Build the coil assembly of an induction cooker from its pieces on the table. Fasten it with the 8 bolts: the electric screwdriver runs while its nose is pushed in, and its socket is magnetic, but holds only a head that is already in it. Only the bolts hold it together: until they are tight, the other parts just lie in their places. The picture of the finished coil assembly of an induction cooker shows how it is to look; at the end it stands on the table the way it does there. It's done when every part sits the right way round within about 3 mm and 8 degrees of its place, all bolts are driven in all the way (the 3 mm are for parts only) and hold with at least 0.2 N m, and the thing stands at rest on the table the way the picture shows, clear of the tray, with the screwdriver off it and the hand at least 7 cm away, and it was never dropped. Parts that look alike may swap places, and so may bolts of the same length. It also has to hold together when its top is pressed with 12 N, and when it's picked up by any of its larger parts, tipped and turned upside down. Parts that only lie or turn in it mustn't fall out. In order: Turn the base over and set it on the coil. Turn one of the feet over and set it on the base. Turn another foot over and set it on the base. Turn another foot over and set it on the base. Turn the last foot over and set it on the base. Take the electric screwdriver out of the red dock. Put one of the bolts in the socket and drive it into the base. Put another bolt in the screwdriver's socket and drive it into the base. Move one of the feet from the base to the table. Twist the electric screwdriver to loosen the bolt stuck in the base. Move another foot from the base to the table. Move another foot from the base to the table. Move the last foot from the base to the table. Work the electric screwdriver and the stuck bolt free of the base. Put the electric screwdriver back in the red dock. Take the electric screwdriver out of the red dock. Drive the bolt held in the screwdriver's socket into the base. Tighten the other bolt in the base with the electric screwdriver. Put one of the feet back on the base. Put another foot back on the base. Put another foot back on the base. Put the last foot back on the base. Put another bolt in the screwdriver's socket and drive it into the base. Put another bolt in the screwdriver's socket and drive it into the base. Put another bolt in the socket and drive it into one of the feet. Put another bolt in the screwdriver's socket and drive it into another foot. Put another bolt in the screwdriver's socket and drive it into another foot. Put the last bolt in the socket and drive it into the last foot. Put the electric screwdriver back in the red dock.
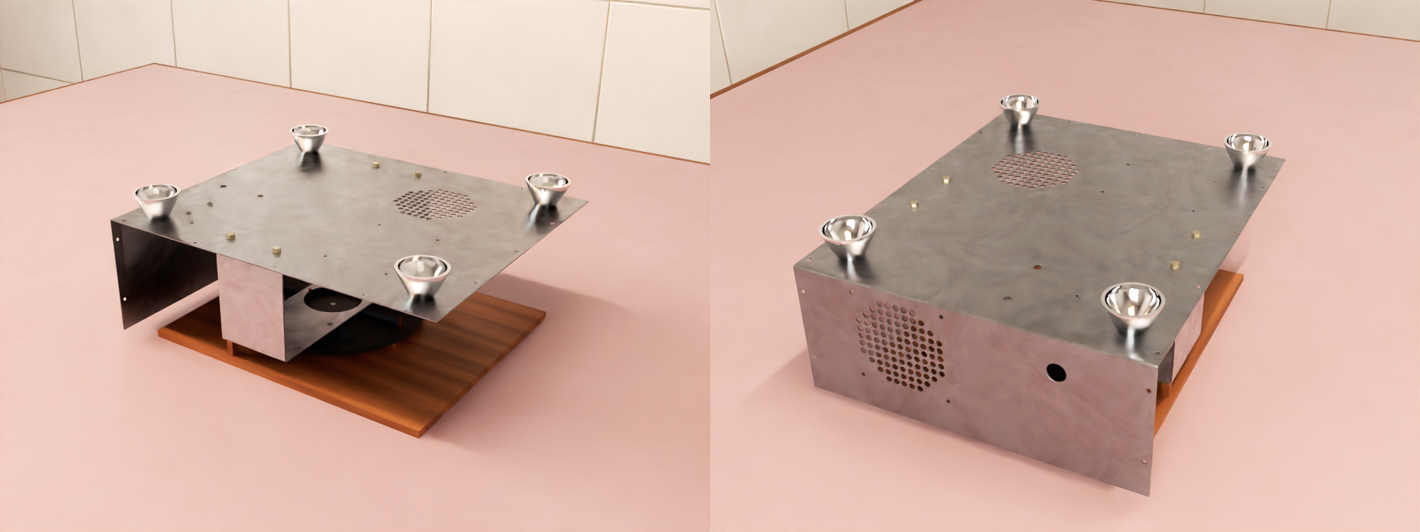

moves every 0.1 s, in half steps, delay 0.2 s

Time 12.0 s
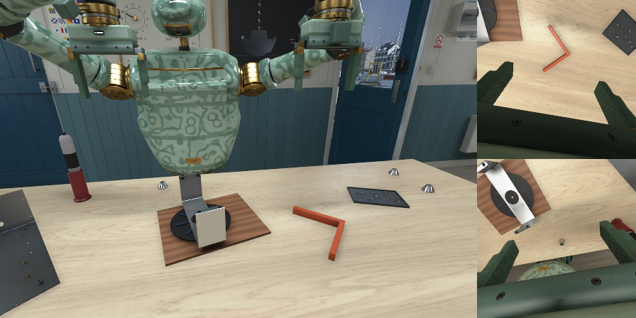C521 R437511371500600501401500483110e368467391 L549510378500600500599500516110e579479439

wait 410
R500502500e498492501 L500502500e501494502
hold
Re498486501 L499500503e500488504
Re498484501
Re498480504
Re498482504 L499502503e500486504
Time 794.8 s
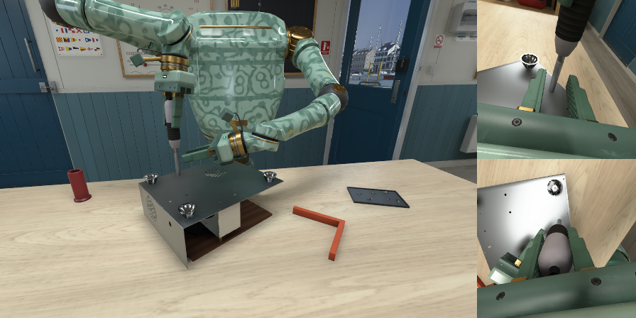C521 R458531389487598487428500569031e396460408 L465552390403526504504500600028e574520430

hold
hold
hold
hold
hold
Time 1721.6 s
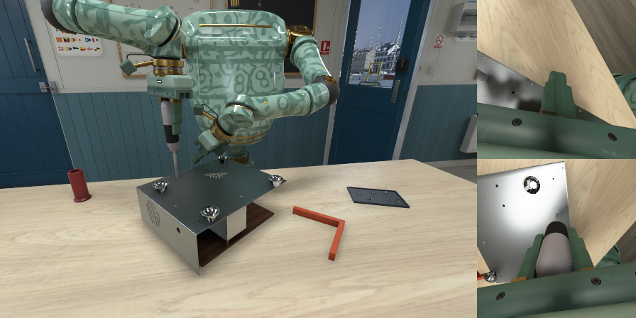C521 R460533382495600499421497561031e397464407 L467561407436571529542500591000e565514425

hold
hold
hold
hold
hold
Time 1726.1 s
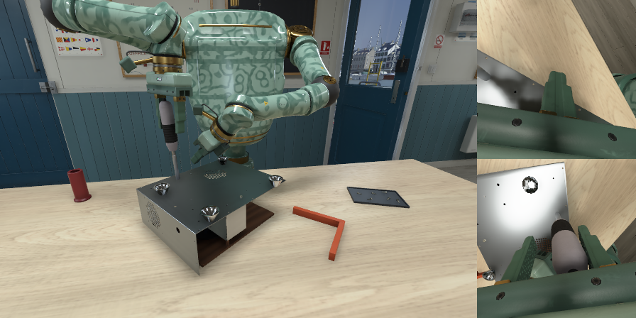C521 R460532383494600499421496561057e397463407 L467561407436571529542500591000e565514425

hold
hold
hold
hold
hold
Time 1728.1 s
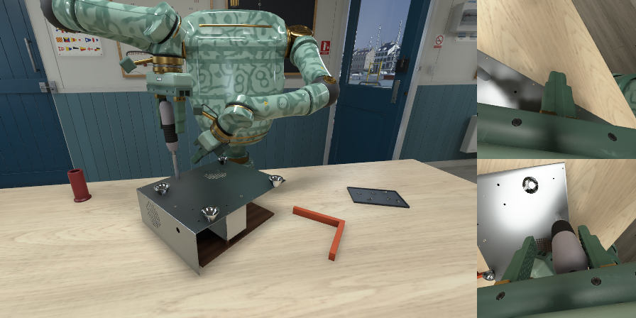C521 R460532383494600499421496561057e397463407 L467561406436571529542500591000e565514425

hold
hold
hold
hold
hold
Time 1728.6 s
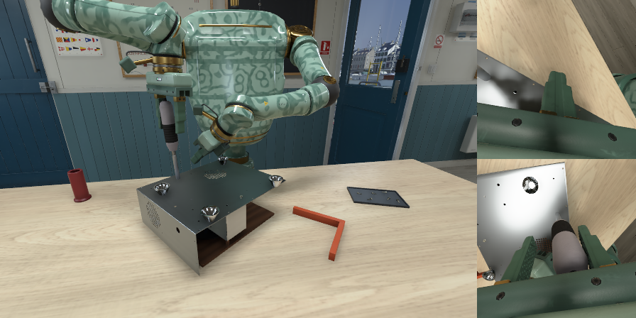C521 R460532383494600499420496561057e397463407 L467561406436571529542500591000e565514425

hold
hold
hold
hold
hold
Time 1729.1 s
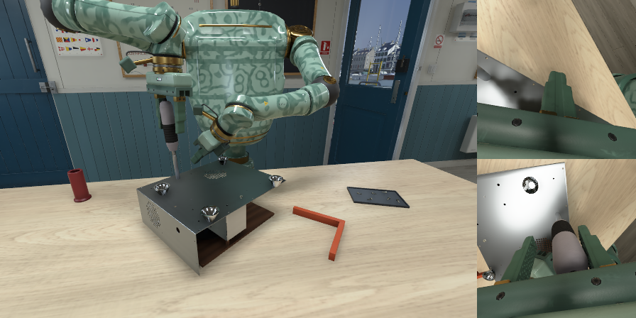C521 R460532383494600499420496560057e397463407 L467561406436571529542500591000e565514425

hold
hold
hold
hold
hold
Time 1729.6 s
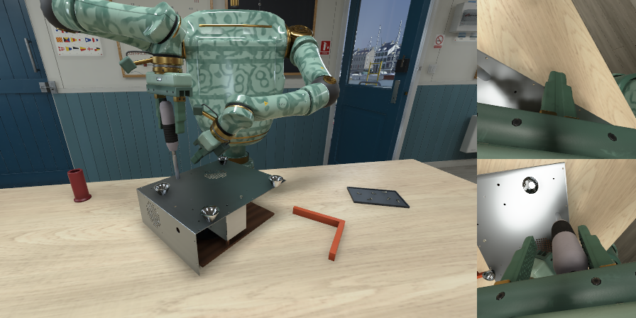C521 R460532383494600499420496561057e397463407 L467561406436571529542500591000e565514425

hold
hold
hold
hold
hold
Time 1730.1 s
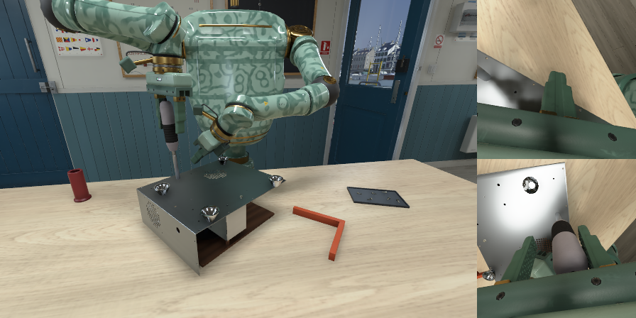C521 R460532383494600499420496560057e397463407 L467561406436571529542500591000e565514425

hold
hold
hold
hold
hold
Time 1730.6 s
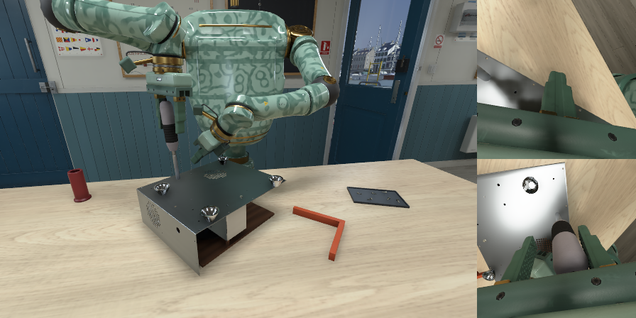C521 R460532383494600499420496560057e397463407 L467561406436571529542500591000e565514425

hold
hold
hold
hold
hold
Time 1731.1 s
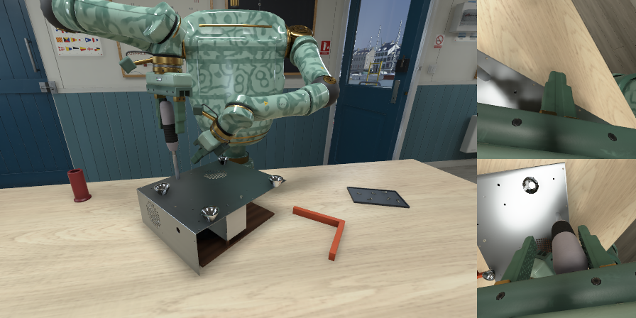C521 R460532382494600499420496560057e397463407 L467561406436571529542500591000e565514425

hold
hold
hold
hold
hold
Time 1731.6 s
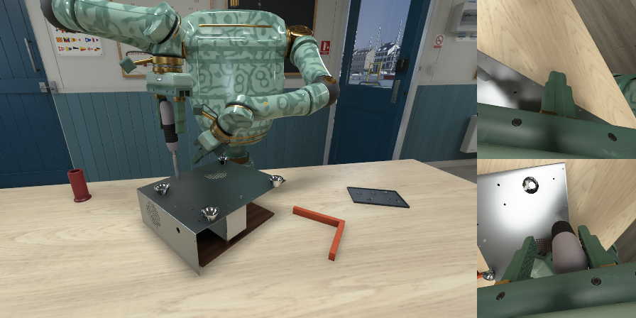C521 R460532383494600499420496560057e397463407 L467561406436571529542500591000e565514425

hold
hold
hold
hold
hold
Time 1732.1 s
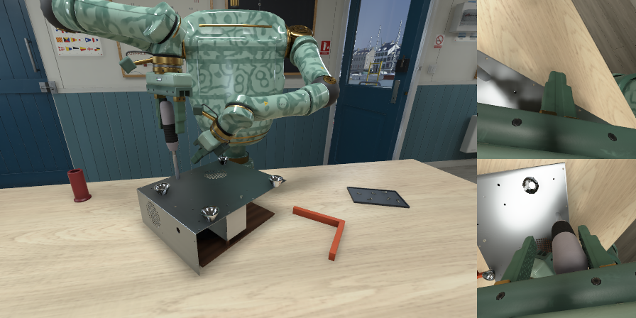C521 R460532382495600499420496560057e397463407 L467561406436571529542500591000e565514425

hold
hold
hold
hold
hold
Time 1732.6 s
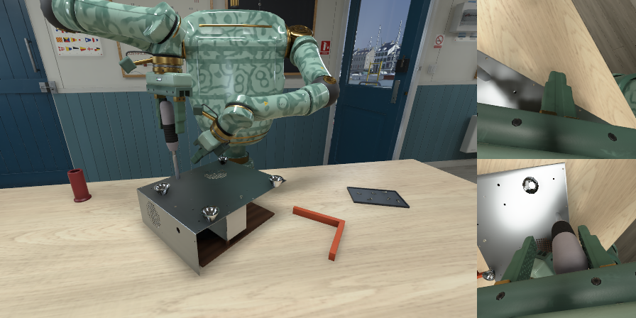C521 R460532382494600499420496560057e397463407 L467561406436571529542500591000e565514425

hold
hold
hold
hold
hold
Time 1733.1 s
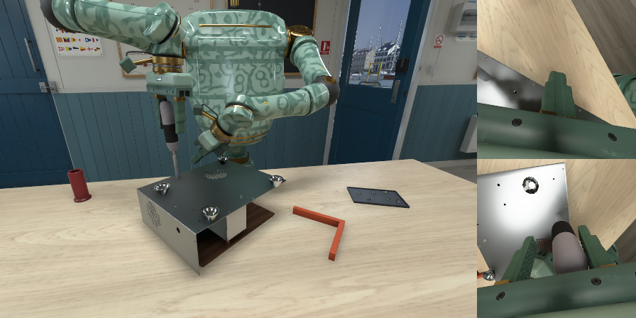C521 R460532382494600499420496560057e397463407 L467561406436571529542500591000e565514425

hold
hold
hold
hold
hold
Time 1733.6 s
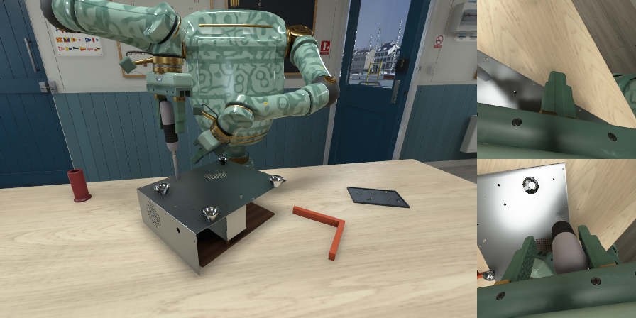C521 R460532382494600499420496560057e397463407 L467561406436571529542500591000e565514425

hold
hold
hold
hold
hold
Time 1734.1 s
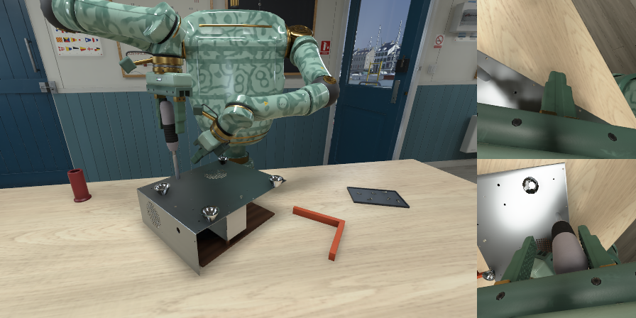C521 R460532382495600499420496560057e397463407 L467561406436571529542500591000e565514425

hold
hold
hold
hold
hold
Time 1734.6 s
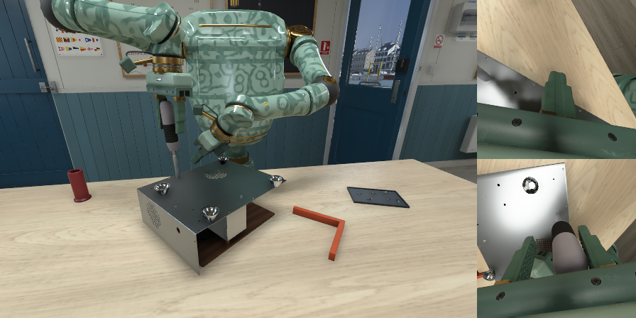C521 R460532382494600499420496560057e397463407 L467561406436571529542500591000e565514425

hold
hold
hold
hold
hold
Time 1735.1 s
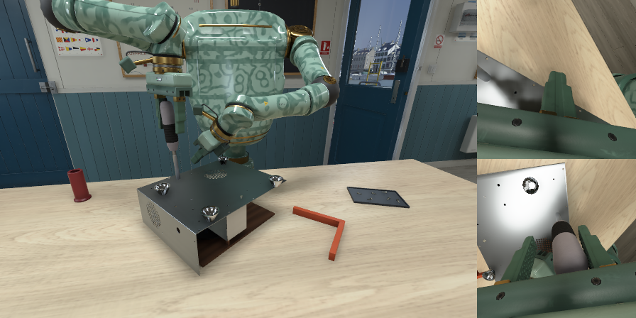C521 R460532382494600499420496560057e397463407 L467561406436571529542500591000e565514425

hold
hold
hold
hold
hold
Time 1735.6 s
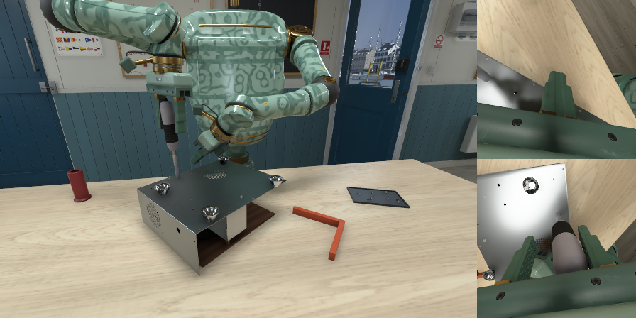C521 R460532382494600499420496560057e397463407 L467561406436571529542500591000e565514425

hold
hold
hold
hold
hold
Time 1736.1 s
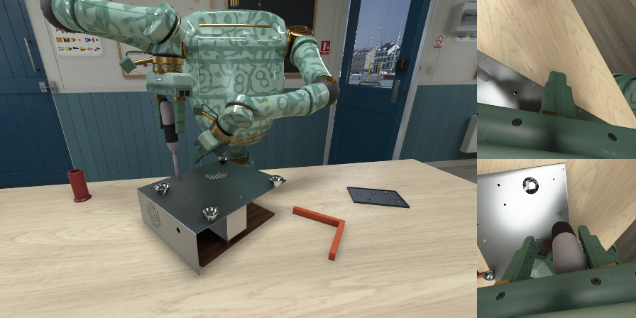C521 R460532382494600499420496560057e397463407 L467561406436571529542500591000e565514425

hold
hold
hold
hold
hold
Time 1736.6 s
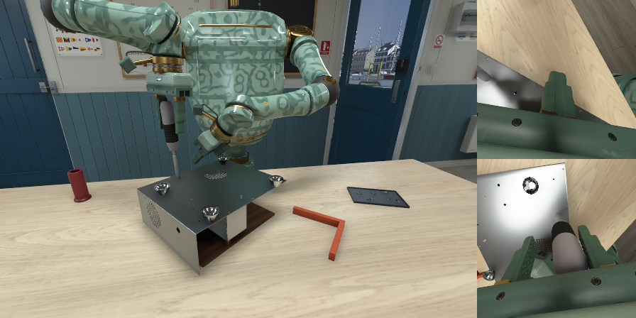C521 R460532382495600499420496560057e397463407 L467561406436571529542500591000e565514425

hold
hold
hold
hold
hold
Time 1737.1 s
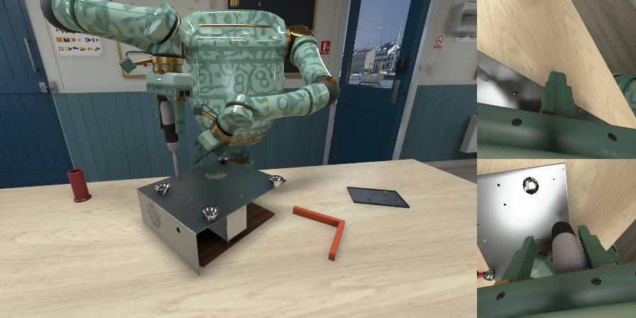C521 R460532382495600499420496560057e397463407 L467561406436571529542500591000e565514425

hold
hold
hold
hold
hold
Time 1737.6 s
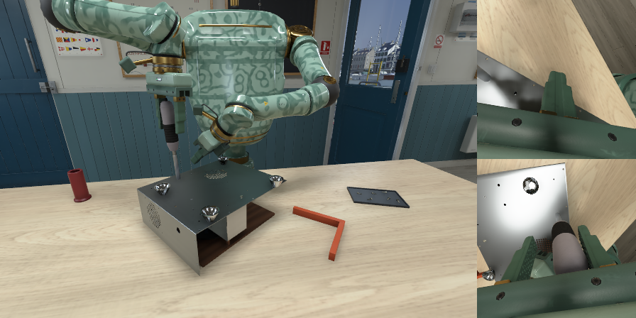C521 R460532382495600499420496560057e397463407 L467561406436571529542500591000e565514425

hold
hold
hold
hold
hold
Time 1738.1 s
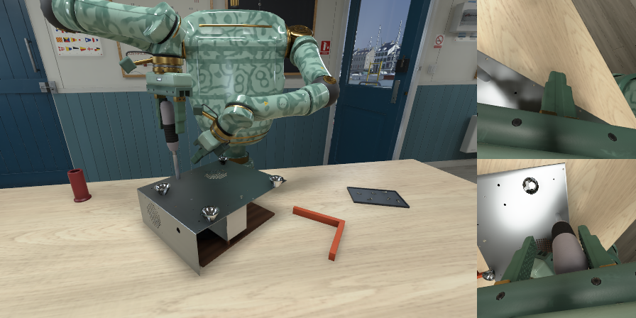C521 R460532382495600499420496560057e397463407 L467561406436571529542500591000e565514425

hold
hold
hold
hold
hold
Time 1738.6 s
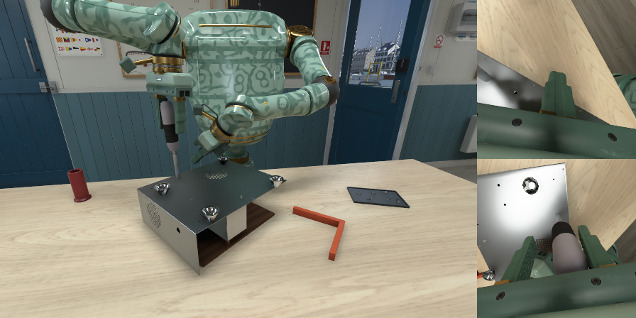C521 R460532382495600499420496560057e397463407 L467561406436571529542500591000e565514425

hold
hold
hold
hold
hold
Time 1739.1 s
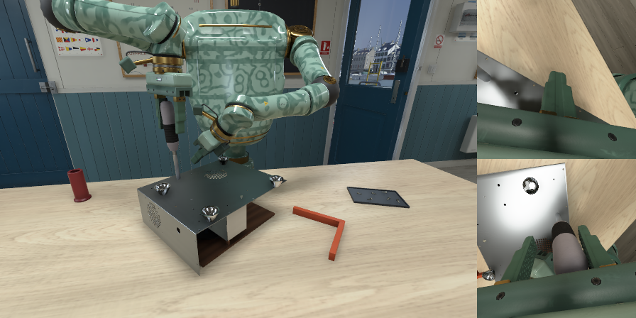C521 R460532382495600499420496560057e397463407 L467561406436571529542500591000e565514425

hold
hold
hold
hold
hold
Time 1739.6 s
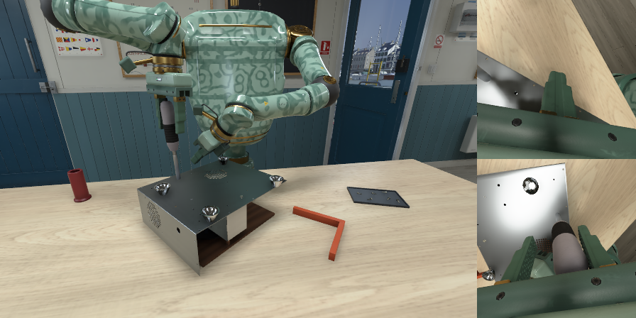C521 R460532382495600499420496560057e397463407 L467561406436571529542500591000e565514425

hold
hold
hold
hold
hold
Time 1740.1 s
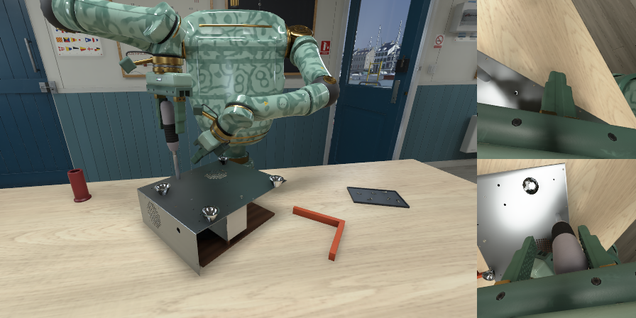C521 R460532382495600499420496560057e397463407 L467561406436571529542500591000e565514425

hold
hold
hold
hold
hold
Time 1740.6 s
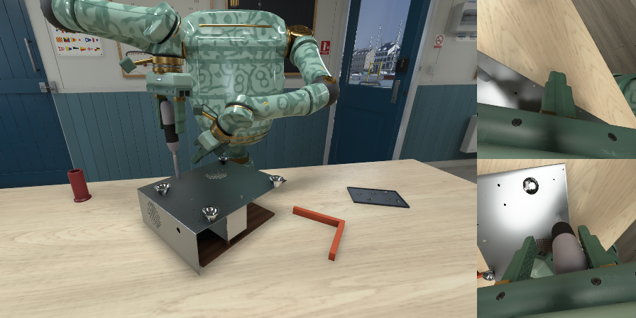C521 R460532382495600499420496560057e397463407 L467561406436571529542500591000e565514425

hold
hold
hold
hold
hold
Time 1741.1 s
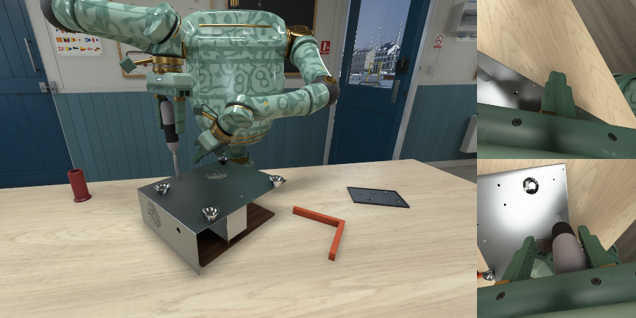C521 R460532382495600499420496560057e397463407 L467561406436571529542500591000e565514425

hold
hold
hold
hold
hold
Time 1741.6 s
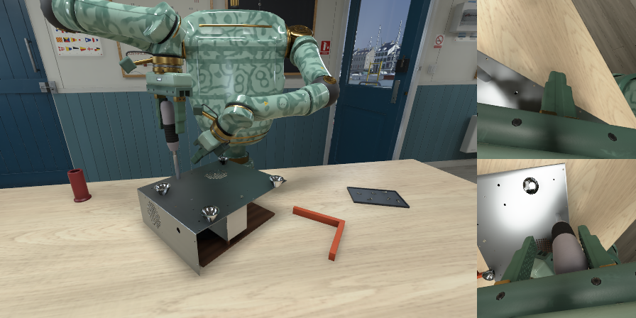C521 R460532382495600499420496560057e397463407 L467561406436571529542500591000e565514425

hold
hold
hold
hold
hold
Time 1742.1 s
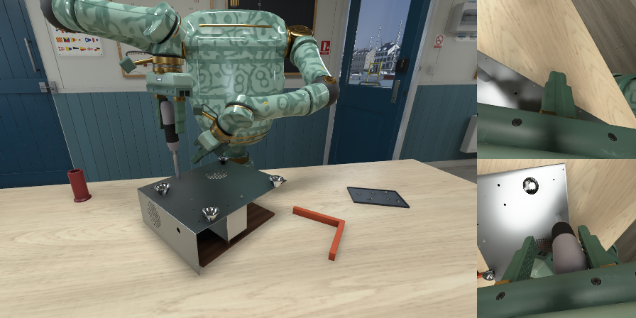C521 R460532382495600499420496560057e397463407 L467561406436571529542500591000e565514425

hold
hold
hold
hold
hold
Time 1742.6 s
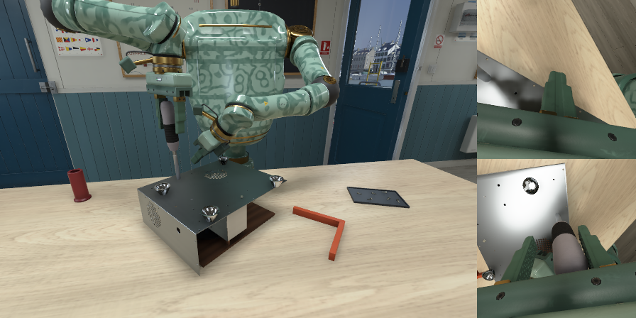C521 R460532382495600499420496560057e397463407 L467561406436571529542500591000e565514425

hold
hold
hold
hold
hold
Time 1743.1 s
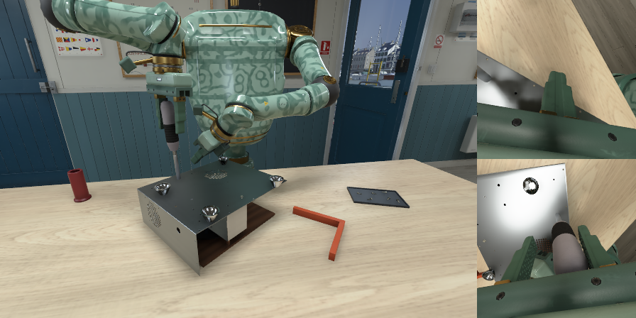C521 R460532382495600499420496560057e397463407 L467561406436571529542500591000e565514425

hold
hold
hold
hold
hold
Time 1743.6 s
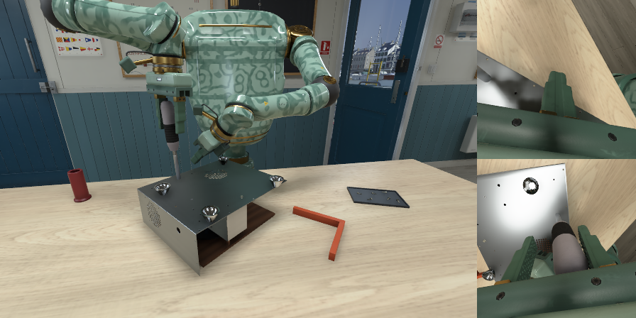C521 R460532382494600499420496560057e397463407 L467561406436571529542500591000e565514425

hold
hold
hold
hold
hold
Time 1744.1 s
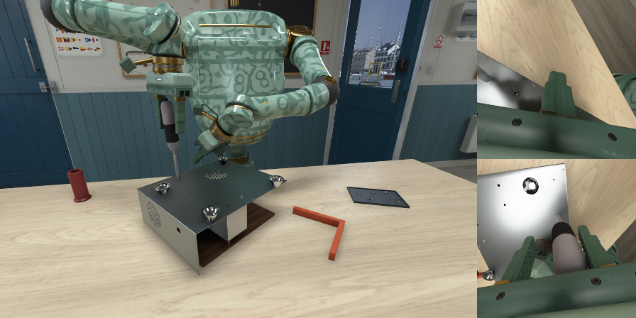C521 R460532382494600499420496560057e397463407 L467561406436571529542500591000e565514425

hold
hold
hold
hold
hold
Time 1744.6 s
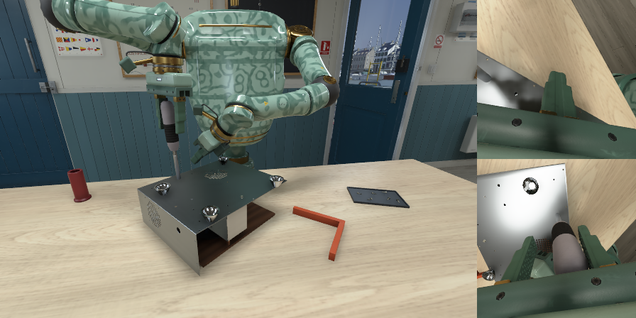C521 R460532382495600499420496560057e397463407 L467561406436571529542500591000e565514425

hold
hold
hold
hold
hold
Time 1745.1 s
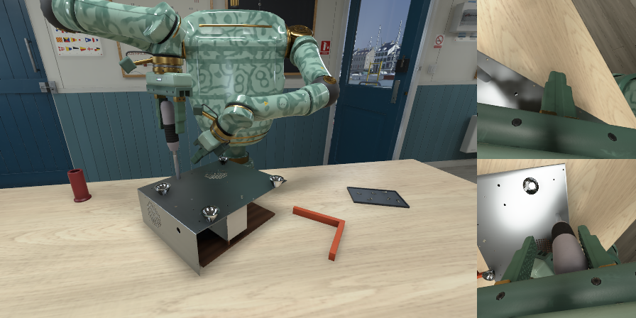C521 R460532382495600499420496560057e397463407 L467561406436571529542500591000e565514425

hold
hold
hold
hold
hold
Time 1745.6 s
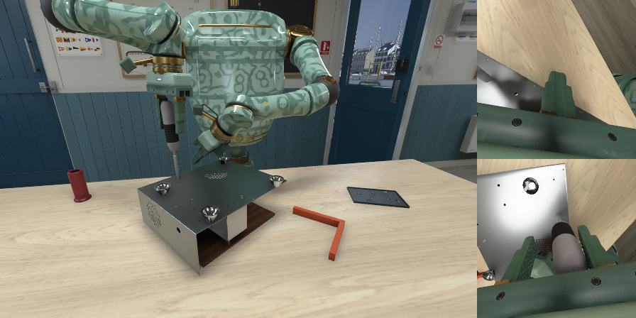C521 R460532382495600499420496560057e397463407 L467561406436571529542500591000e565514425

hold
hold
hold
hold
hold
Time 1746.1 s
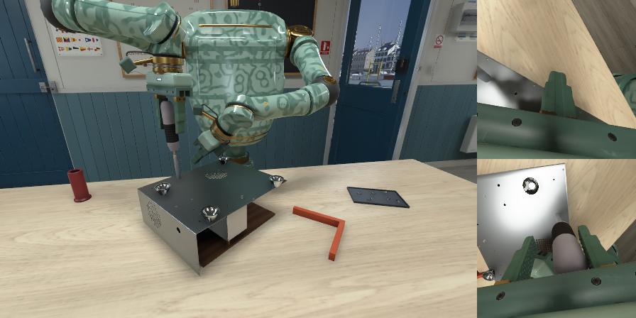C521 R460532382495600499420496560057e397463407 L467561406436571529542500591000e565514425

hold
hold
hold
hold
hold
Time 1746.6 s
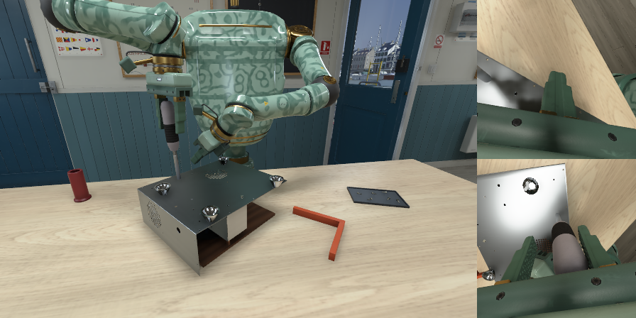C521 R460532382495600499420496560057e397463407 L467561406436571529542500591000e565514425

hold
hold
hold
hold
hold
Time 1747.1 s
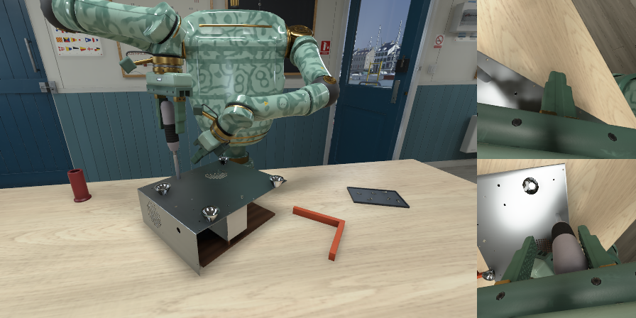C521 R460532382495600499420496560057e397463407 L467561406436571529542500591000e565514425

hold
hold
hold
hold
hold
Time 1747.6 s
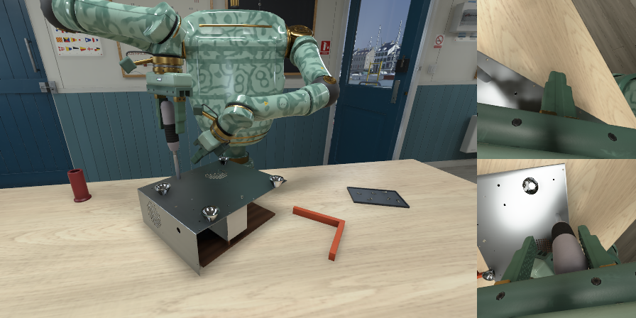C521 R460532382495600499420496560057e397463407 L467561406436571529542500591000e565514425

hold
hold
hold
hold
hold
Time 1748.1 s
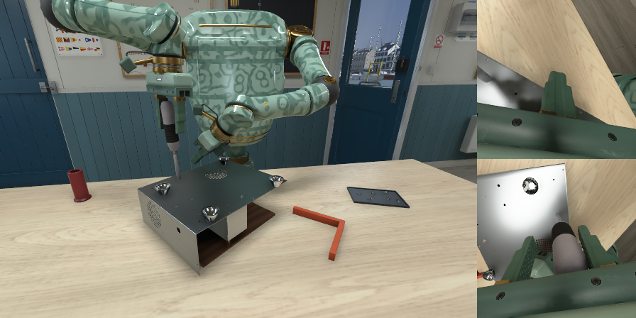C521 R460532382495600499420496560057e397463407 L467561406436571529542500591000e565514425

hold
hold
hold
hold
hold
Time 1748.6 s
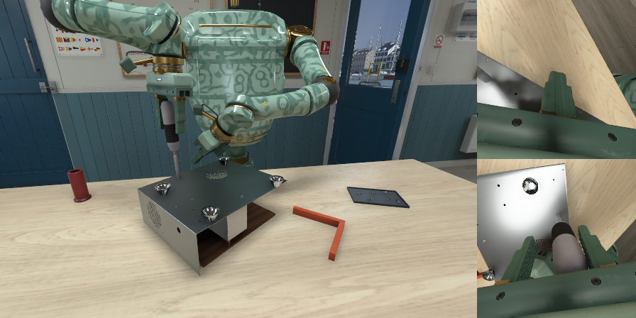C521 R460532382494600499420496560057e397463407 L467561406436571529542500591000e565514425

hold
hold
hold
hold
hold
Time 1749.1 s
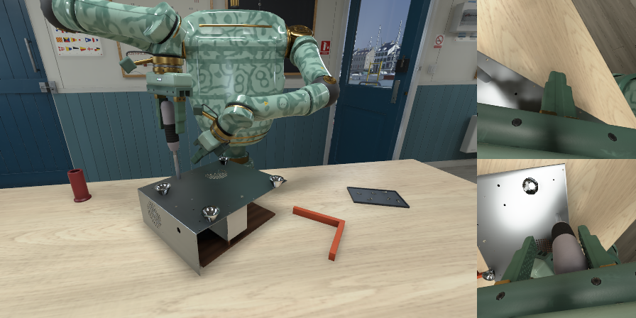C521 R460532382494600499420496560057e397463407 L467561406436571529542500591000e565514425

hold
hold
hold
hold
hold
